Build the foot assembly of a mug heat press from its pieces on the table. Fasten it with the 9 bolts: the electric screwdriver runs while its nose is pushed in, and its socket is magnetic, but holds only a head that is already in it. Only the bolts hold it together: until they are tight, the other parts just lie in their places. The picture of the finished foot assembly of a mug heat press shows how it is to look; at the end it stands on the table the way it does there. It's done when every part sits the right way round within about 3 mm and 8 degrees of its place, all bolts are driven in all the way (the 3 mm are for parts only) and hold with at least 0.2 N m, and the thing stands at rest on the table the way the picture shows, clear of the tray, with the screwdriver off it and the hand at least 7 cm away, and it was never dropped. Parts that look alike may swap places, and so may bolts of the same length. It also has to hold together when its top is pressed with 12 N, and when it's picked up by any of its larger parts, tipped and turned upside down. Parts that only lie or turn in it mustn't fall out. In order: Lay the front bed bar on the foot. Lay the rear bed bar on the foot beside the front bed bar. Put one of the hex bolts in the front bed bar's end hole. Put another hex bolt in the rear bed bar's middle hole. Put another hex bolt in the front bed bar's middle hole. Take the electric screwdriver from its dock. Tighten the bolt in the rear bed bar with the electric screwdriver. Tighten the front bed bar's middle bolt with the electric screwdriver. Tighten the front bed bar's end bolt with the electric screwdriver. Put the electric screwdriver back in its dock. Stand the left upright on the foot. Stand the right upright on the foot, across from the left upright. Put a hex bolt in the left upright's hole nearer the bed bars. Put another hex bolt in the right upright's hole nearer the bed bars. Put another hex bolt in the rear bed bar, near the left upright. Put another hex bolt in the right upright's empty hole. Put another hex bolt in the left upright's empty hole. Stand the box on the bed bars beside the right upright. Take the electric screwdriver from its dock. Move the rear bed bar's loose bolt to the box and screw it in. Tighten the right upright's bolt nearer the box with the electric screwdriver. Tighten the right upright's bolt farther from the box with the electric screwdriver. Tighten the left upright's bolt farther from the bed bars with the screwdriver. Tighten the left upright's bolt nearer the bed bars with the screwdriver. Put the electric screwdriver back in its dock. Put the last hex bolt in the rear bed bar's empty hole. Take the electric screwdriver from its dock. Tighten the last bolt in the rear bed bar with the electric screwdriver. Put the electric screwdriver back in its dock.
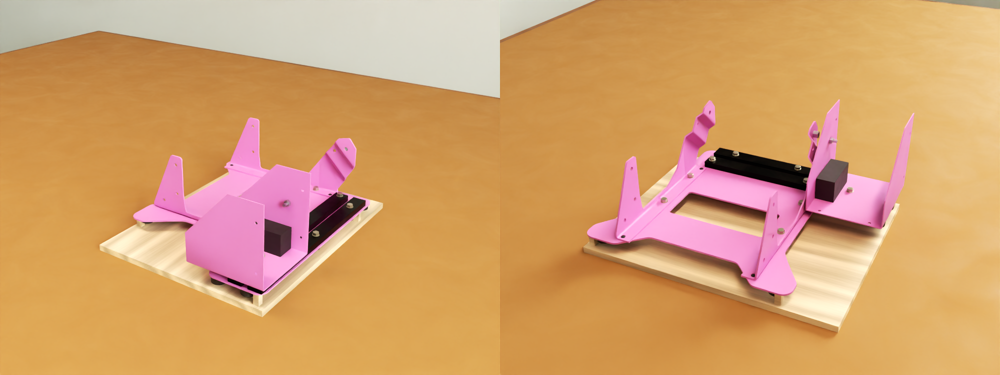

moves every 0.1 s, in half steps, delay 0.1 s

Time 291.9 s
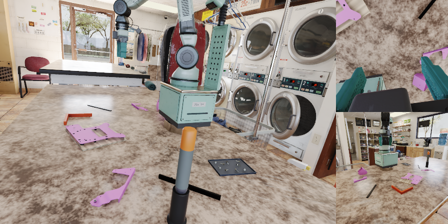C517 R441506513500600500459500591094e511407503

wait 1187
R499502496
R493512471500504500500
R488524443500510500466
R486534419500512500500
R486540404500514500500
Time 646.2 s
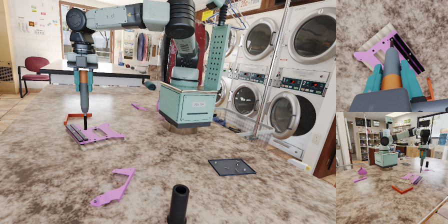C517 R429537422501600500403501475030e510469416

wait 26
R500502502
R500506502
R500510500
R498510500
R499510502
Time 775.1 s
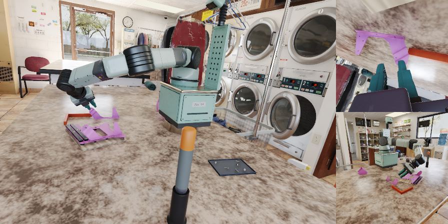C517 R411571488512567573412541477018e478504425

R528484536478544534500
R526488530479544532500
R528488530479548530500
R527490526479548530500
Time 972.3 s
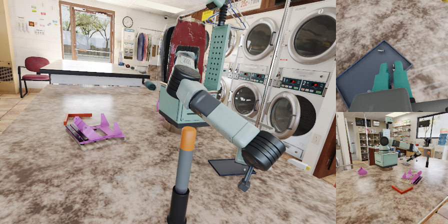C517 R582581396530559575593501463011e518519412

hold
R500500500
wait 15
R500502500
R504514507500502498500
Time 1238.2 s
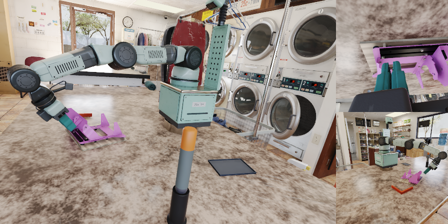C517 R419575418536582544421501562006e457503444

R514542515
R511528510
R505514505
hold
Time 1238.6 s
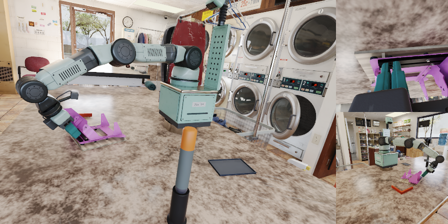C517 R421582421535582544422500562006e456500445

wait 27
R500502500
R502504500
hold
R502502500
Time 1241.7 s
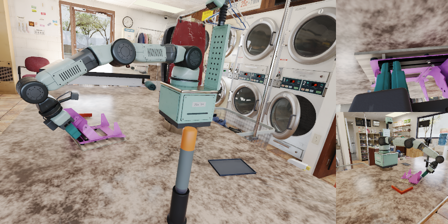C517 R421583421535582544422500562006e456500445

hold
R500502500
R500504498
hold
R502502500
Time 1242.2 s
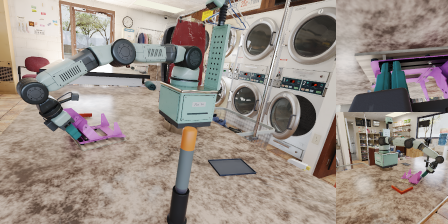C517 R421583421535582544422500562006e456501445

hold
R500502500
hold
R500504500
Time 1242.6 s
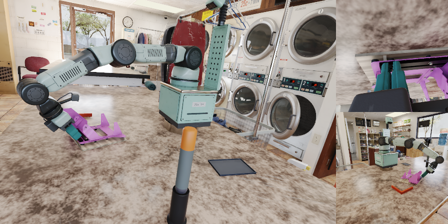C517 R422584421535582544422500562006e456501445

hold
hold
R500502502
hold
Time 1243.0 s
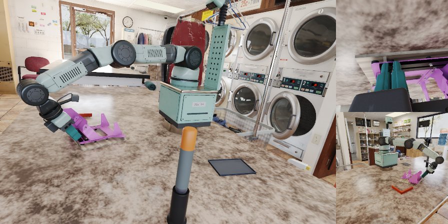C517 R422584421535582544421500562006e456502445

R500504500
hold
hold
hold
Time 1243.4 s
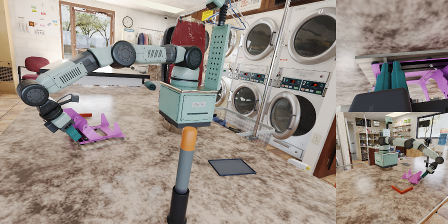C517 R422585421535582544422500562006e456502445

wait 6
R500502500
hold
R502502500500500500514
R500500500500500500505
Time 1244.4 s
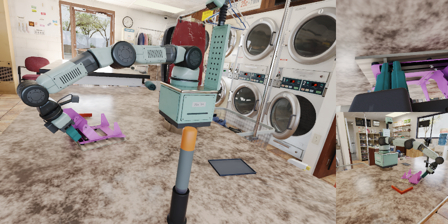C517 R422585421535582544422500562006e456503445

hold
hold
hold
hold
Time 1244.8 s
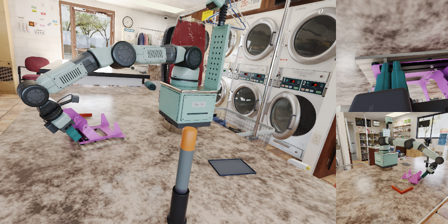C517 R422585421535582544422500562006e456503445

hold
hold
hold
hold
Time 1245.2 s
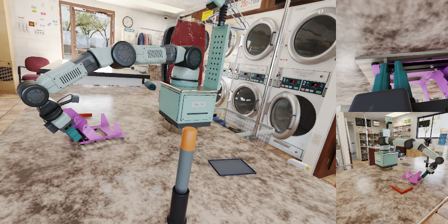C517 R422585421535582544422500562011e456503445

hold
R497490497
R494478491
R491468488
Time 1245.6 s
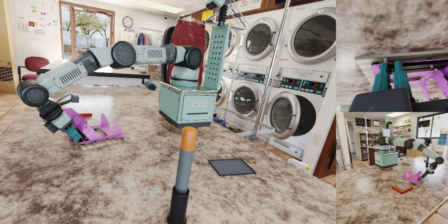C517 R421584421535582544422500562011e456503445

R491468488
R494476491
hold
hold
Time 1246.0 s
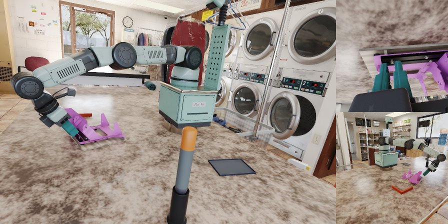C517 R420578418535583544422500562011e457503444

hold
hold
hold
hold
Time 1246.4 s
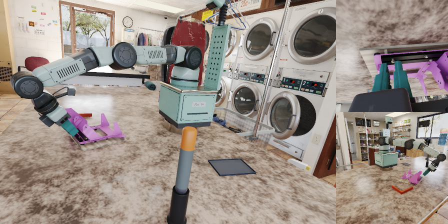C517 R420578418535582544422500562011e457503444

hold
hold
hold
hold
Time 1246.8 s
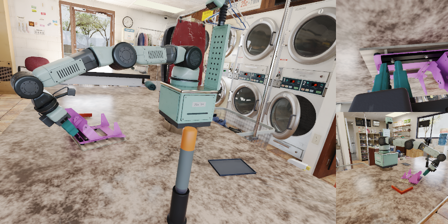C517 R420578418535582544422500562011e457503444

hold
hold
hold
hold
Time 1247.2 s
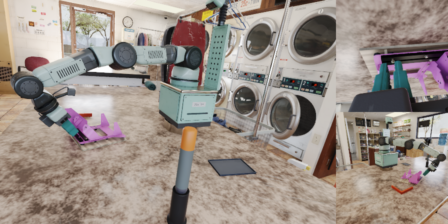C517 R420578418535582544422500562011e457503444

hold
hold
hold
hold
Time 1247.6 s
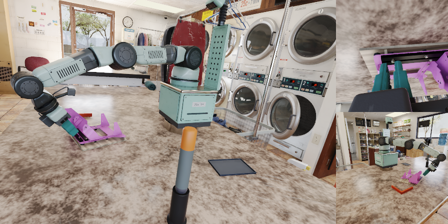C517 R420578418535582544422500562011e457503444

hold
hold
hold
hold
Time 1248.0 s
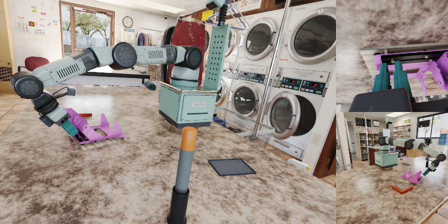C517 R420578418535582544422500562011e457503444

hold
hold
hold
hold
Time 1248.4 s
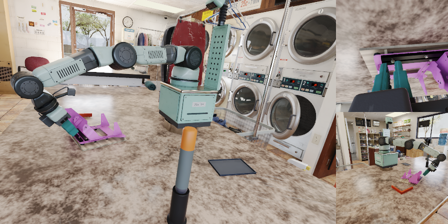C517 R420578418535582544422500562011e457503444

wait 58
R500496498
R499482490500500502500
R505464480499500504540
R522446466500502508540
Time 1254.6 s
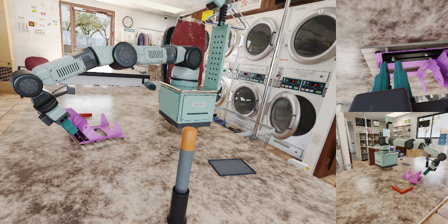C517 R420576417535583544422500562011e457503443

R541436457499504513540
R556434453498506517529
R561436454498506517500
R567436448496506517500
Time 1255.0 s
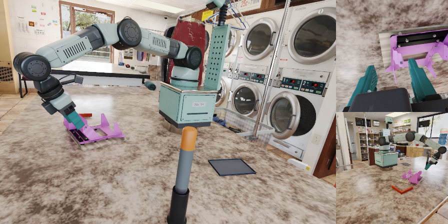C517 R429563409528586543424492564054e461483441

R565436446496506517500e543416489
R568436442494508518500
R569440439494508516500
R571442439491508515500
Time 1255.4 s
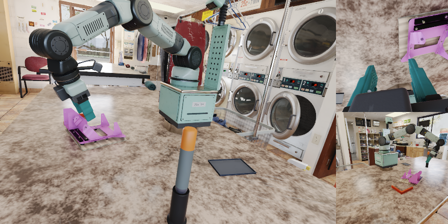C517 R443550397518591539429485568054e470465438

R570444441491508515500
R574450442491510515500
R578458443491510515500
R582460442489510513500
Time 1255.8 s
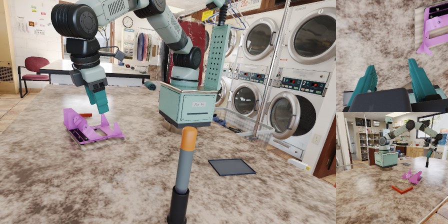C517 R458539385510594532435482574054e481454435

R577460444488510511500
R576462440486510512500
R578466433486510510500
R576472435487510507500
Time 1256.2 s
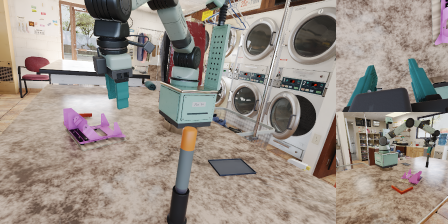C517 R474531373503597523442483580054e493447433

R580472434485512508500
R577478437485512506500
R583480436484512504500
R585484437486510503500
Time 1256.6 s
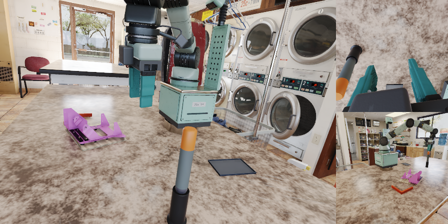C517 R491526359500599513450489586054e503445429

R590486438486510501500
R590492438488510501500
R582502442487510499500
R568522452489508499500
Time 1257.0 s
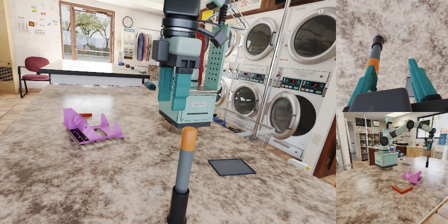C517 R509524347499600504456496590054e513448425

R545540466492506500500
R525546483
R507540496
R500522500
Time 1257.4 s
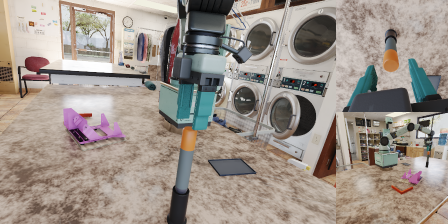C517 R517531341500600500460500591054e518454421

hold
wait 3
R500502500
hold
hold
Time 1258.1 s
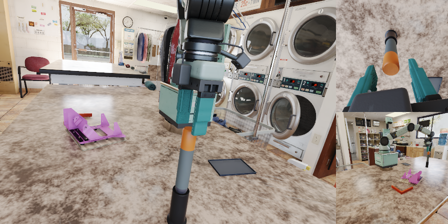C517 R517533341500600500459500591054e518454420

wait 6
R500502500
R500516500
R501532498
R501544498
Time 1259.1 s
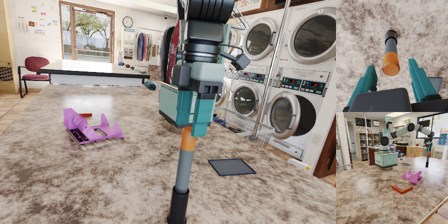C517 R517534341500600500459500591054e518455420

R501546498
R501550498
R501550498
R500542500
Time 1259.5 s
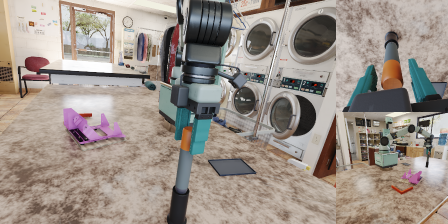C517 R518544340500600500459500591054e518459418

R498534500
R500522500
R500516500
hold
